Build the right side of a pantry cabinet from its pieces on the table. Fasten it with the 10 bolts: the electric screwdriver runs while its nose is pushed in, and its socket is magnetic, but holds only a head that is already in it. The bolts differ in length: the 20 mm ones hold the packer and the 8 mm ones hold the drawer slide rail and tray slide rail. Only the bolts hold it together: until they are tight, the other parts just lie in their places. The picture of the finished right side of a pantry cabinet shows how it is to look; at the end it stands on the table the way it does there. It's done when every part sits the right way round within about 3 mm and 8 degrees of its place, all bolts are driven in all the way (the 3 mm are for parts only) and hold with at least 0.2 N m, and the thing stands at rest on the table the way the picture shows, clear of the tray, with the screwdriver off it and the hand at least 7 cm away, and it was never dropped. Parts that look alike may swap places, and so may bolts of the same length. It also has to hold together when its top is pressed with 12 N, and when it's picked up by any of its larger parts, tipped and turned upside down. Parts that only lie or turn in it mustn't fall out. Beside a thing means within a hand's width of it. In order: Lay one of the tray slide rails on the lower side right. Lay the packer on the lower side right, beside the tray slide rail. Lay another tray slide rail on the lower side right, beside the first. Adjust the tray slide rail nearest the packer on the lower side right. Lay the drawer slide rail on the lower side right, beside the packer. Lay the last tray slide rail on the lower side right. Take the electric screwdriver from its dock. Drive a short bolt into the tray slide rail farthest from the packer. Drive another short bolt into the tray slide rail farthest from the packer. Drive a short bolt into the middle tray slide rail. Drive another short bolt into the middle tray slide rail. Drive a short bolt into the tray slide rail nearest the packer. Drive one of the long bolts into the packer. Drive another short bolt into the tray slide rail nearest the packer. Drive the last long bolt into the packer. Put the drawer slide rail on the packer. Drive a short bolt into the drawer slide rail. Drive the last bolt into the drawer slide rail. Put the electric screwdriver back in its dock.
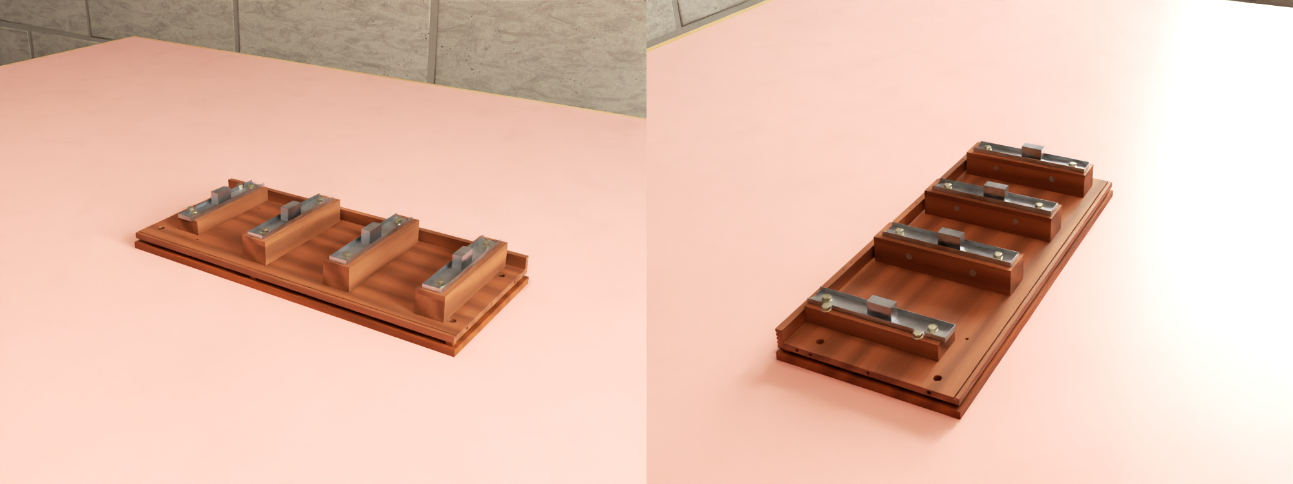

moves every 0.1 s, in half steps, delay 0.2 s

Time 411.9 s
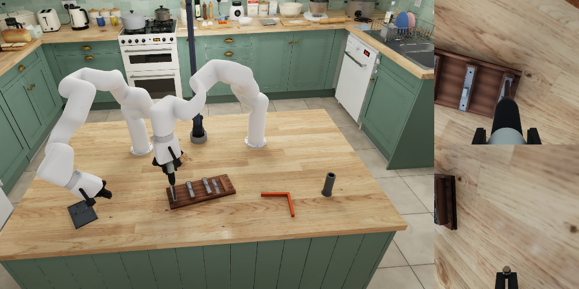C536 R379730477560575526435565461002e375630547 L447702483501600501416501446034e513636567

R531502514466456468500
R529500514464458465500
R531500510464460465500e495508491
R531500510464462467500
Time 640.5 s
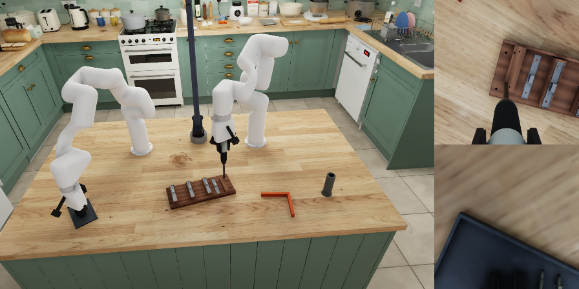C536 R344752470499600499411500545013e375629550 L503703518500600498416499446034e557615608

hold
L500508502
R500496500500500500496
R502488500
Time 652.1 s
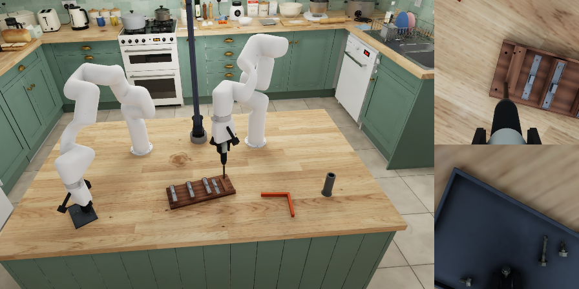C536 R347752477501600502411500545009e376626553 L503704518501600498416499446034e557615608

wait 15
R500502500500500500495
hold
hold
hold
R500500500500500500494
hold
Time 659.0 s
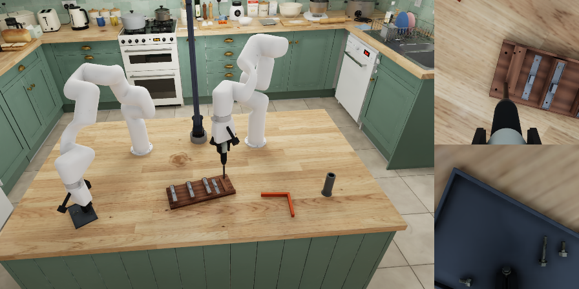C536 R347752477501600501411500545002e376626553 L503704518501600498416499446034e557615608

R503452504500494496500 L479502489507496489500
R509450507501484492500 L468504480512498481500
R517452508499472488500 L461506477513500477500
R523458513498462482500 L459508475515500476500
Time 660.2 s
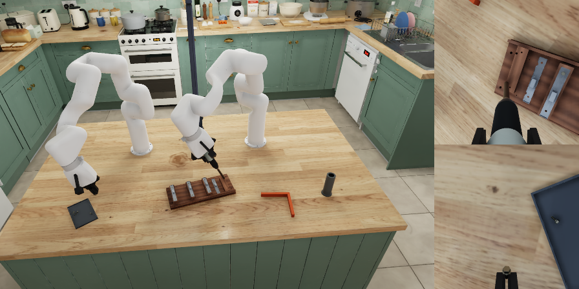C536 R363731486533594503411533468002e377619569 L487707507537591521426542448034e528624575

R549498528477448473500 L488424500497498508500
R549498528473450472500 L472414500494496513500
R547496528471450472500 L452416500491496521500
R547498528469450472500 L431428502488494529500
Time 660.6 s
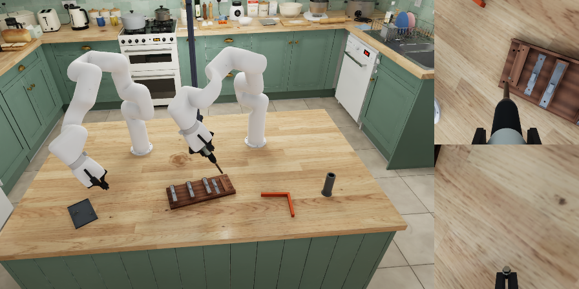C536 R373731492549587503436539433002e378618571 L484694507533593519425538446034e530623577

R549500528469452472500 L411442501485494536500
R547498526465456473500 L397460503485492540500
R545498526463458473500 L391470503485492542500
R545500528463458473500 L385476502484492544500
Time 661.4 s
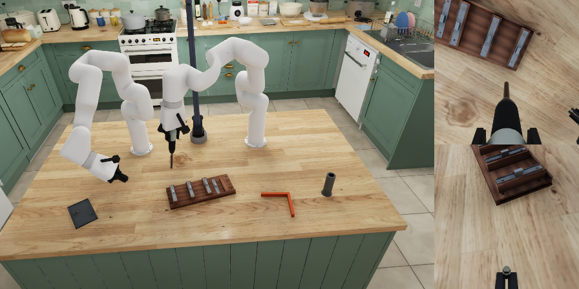C536 R391731503575566504500507400002e377618572 L443677508479598501425485436034e532620583

R531516514491492493500 L417522504493496521500
R527520507496496498500 L445532501496498514500
R528518503 L472538500
R528510501 L490530501
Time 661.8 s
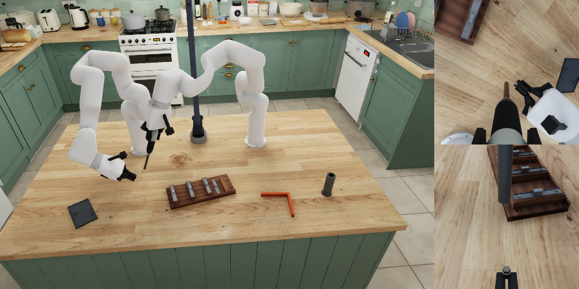C536 R398733506579562505507498400002e378618571 L427681508465594496430471435034e529621581

R514504500 L496516501
hold
hold
hold
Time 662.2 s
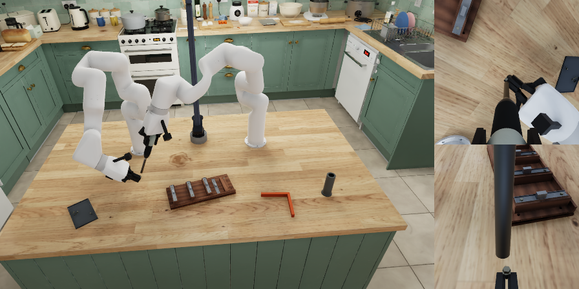C536 R402735507578562505508498400002e378618571 L425685508464593496431470435034e528622581

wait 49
R500496502
R500490502
R500488502
R500488502
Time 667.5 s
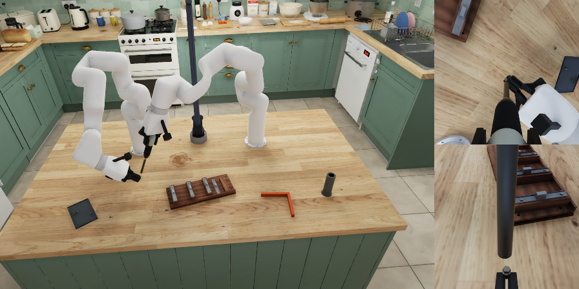C536 R402734507578562505508498400002e379618572 L425685508464593496431470435034e528622581

R502488502
R504488500
R506490501
R506490501
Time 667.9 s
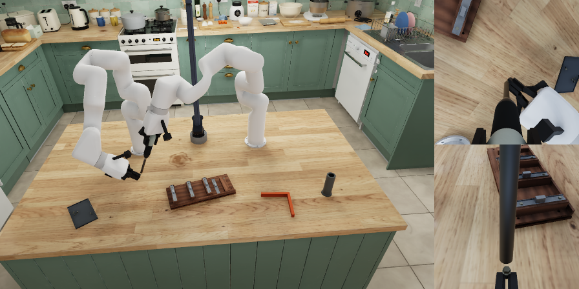C536 R402732507578562505507498400002e380617574 L425685508464593496431470435034e528622581

hold
R502496500
hold
R500496500
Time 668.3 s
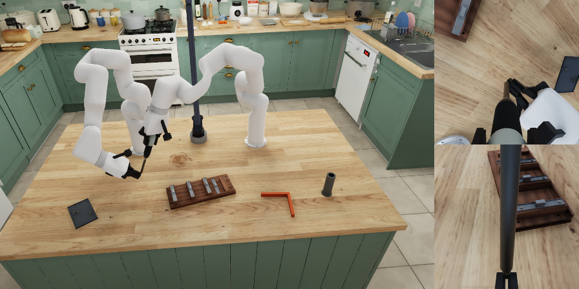C536 R403730507578562505508498400002e380617575 L425685508464593496431470435034e528622581

R500496500
R500496500
R502498500
R502496500
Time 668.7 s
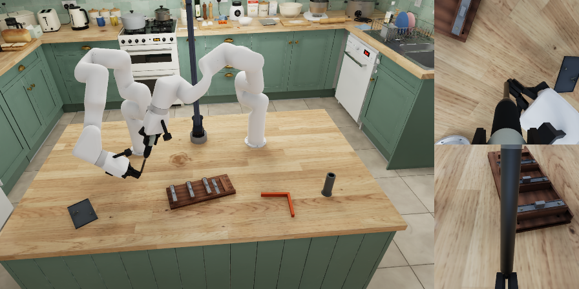C536 R403729507578562505508498400002e381617576 L425685508464593495431470435034e528622581

R500500500
hold
hold
hold
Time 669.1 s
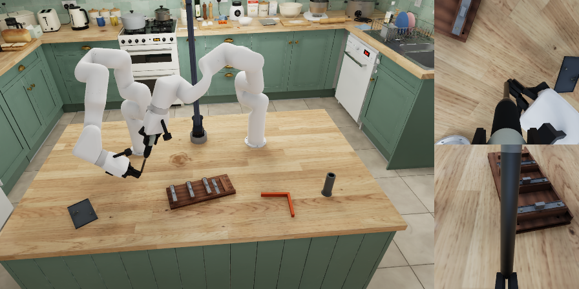C536 R403729507578562505508498400002e381617576 L425685508464593496431470435034e528622581

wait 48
R500500500500500500514
R500500500500500500505
hold
hold
hold
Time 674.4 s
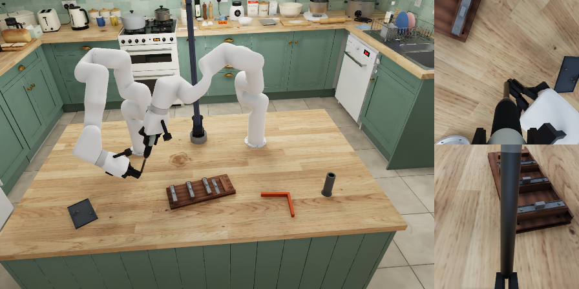C536 R403729507578562505508498400012e381617576 L425685508464593495431470435034e528622581

hold
hold
hold
R492500499 L502490500
R478502499 L504476500
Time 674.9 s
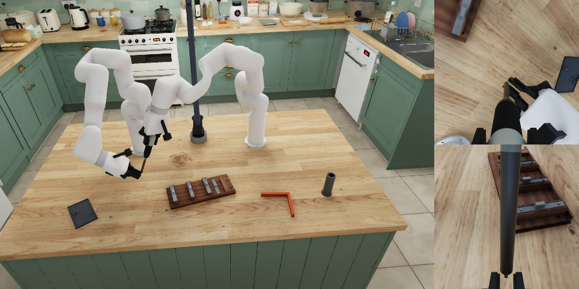C536 R403729507578562505508498400011e381617576 L425685508464593496431470435034e528622581

R457502491498500502500 L516462500500500500500
R436500476495496507500 L534458502500500496500
R420498462490492515500 L560470505501500490500
R409502454485486524500 L581486510502500484500
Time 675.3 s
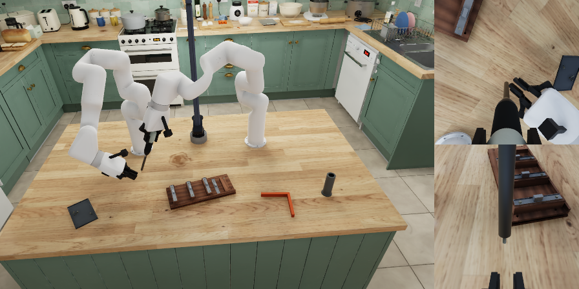C536 R395730505577564504509496400011e379617574 L428679509465593496430471435034e530621582

R405504452482480534500 L597502512500500480500
R400504445476474543500 L607512511501500476500
R400502445476470549500 L609516512503500476500
R400502445477466552500 L607522511503500476500
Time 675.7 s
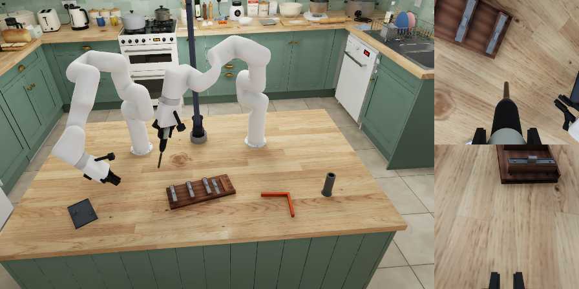C536 R376730495561579504523487404011e376619571 L447678511477597496427480435034e537617588

R400504445481464552500 L603528511503500476500
R404510448485464553500 L599532510501500476500
R408520448488466551500 L596538508501500478500
R417534457491470543500 L576546505502500486500
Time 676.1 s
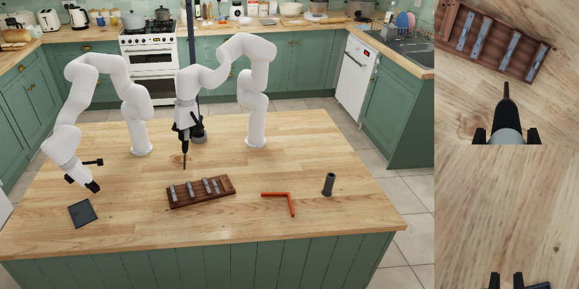C536 R355731484528596503551488415011e375620567 L468684513494600497425493434034e544616594

R434552468494476533500 L548550506503500490500
R456564480497484524500 L524544501501500494500
R477566489498490514500 L508530501
R492556497499494508500 L500514502
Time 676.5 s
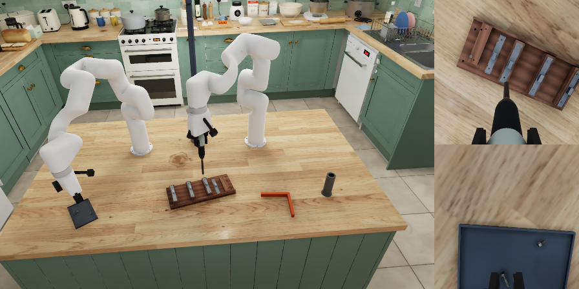C536 R341740477505600501566498425011e372624559 L480693514502600498425500434034e546615597

R500538500
L498498500
hold
hold
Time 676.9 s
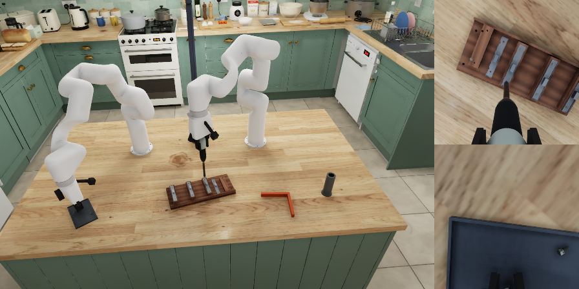C536 R340749477501600501568500427011e371626555 L480695514502600498424500434034e546615597

hold
hold
R500500500
hold
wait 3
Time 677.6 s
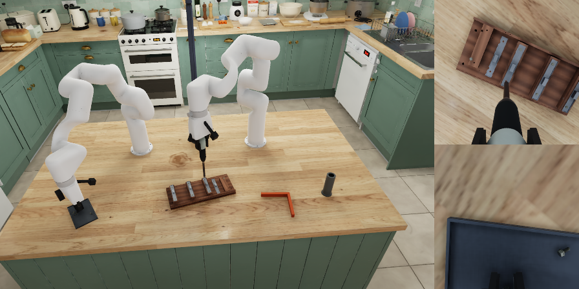C536 R340749477501600501568500427011e371626555 L480695514502600498424500434034e546615597

hold
hold
hold
hold
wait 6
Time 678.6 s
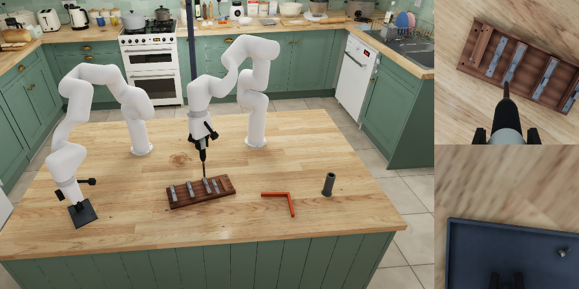C536 R340749477501600501568500427011e371626555 L480695514502600498424500434034e546615597

hold
hold
hold
hold
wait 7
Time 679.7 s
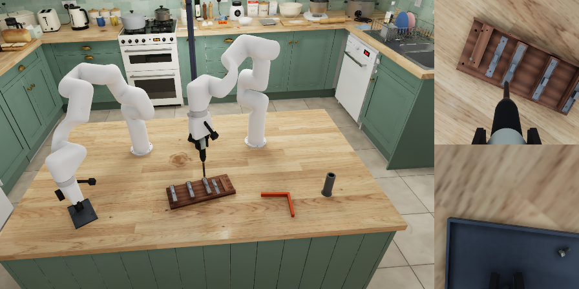C536 R340749477501600501568500427011e371626555 L480695514502600498424500434034e546615597

hold
hold
hold
hold
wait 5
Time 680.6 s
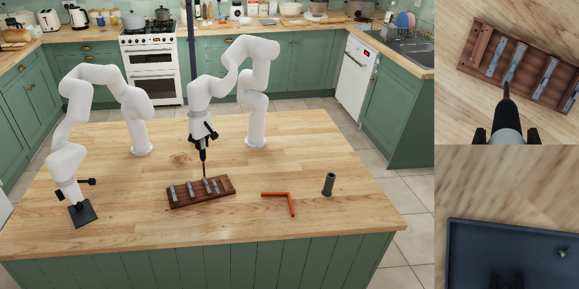C536 R340749477501600501568500427011e371626555 L480695514502600498424500434034e546615597

hold
hold
hold
hold
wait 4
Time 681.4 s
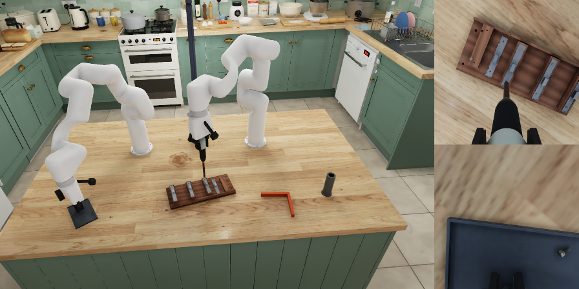C536 R340749477501600501568500427011e371626555 L480695514502600498424500434034e546615597

hold
hold
hold
hold
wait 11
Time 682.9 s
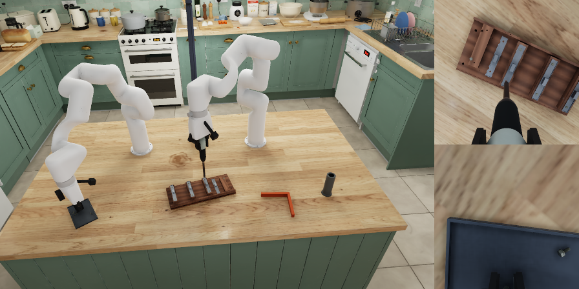C536 R340749477501600501568500427011e371626555 L480695514502600498424500434034e546615597

hold
hold
hold
hold
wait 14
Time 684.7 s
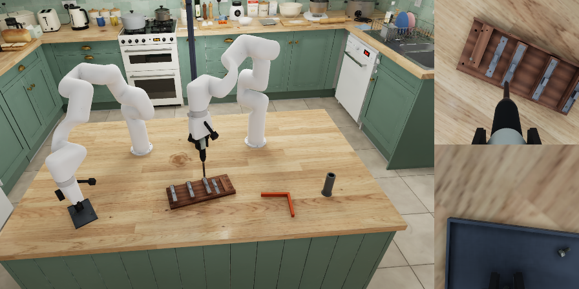C536 R340749477501600501568500427011e371626555 L480695514502600498424500434034e546615597

L500502500
L500506500
L500510502
L500510502
L498510502
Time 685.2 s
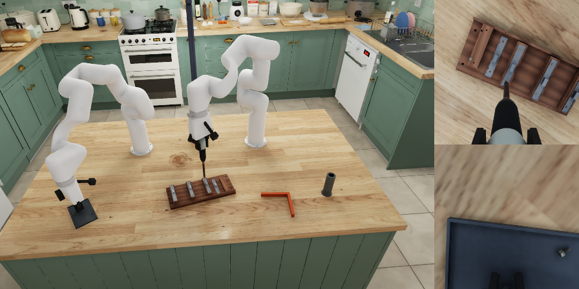C536 R340749477501600501568500427011e371626555 L480696514502600498424500434034e546615597

L500510500
L500510500
L502508500
L500506500
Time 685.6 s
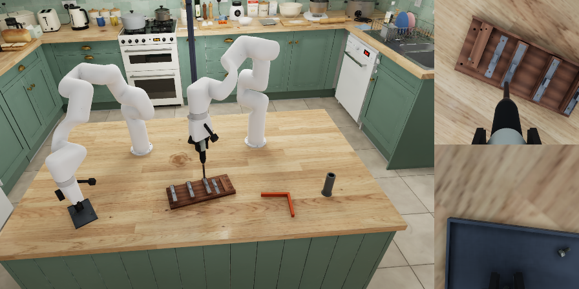C536 R340749477501600501568500427011e371626555 L480699514502600498424500435034e546615596

hold
hold
L500498500
L500500500
